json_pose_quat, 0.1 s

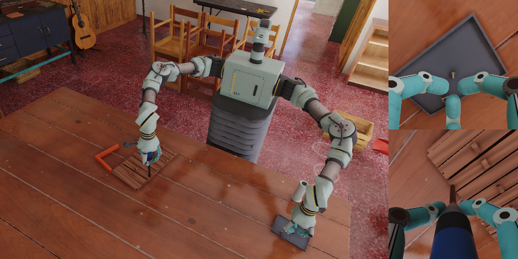R 634 -244 130, 0 -2 -100, -96 -26 1, 21, tips 0 -19 146, 17 8 146, -17 8 146. L 576 430 32, 1 0 -100, 24 97 0, 14, tips 0 15 132, 13 -7 133, -13 -8 132. Base. Camera 1289 244 997, -71 -30 -64, -45 89 8
{"right": {"position": [0.634, -0.244, 0.130], "rotation": [0.008, 0.795, -0.607, 0.005], "gripper": 0.021, "thumb": [0.000, -0.019, 0.146], "index": [0.017, 0.008, 0.146], "middle": [-0.017, 0.008, 0.146]}, "left": {"position": [0.576, 0.430, 0.032], "rotation": [0.003, 0.121, 0.993, -0.002], "gripper": 0.014, "thumb": [0.000, 0.015, 0.132], "index": [0.013, -0.007, 0.133], "middle": [-0.013, -0.008, 0.132]}, "base": [0.000, 0.000, 0.000]}

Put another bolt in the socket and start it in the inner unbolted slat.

{"right": {"position": [0.635, -0.245, 0.131], "rotation": [0.006, 0.818, -0.575, 0.001], "gripper": 0.006, "thumb": [-0.001, 0.000, 0.136], "index": [-0.013, -0.007, 0.125], "middle": [0.012, -0.006, 0.126]}, "left": {"thumb": [0.000, 0.016, 0.132], "index": [0.012, -0.007, 0.132], "middle": [-0.012, -0.007, 0.132]}}
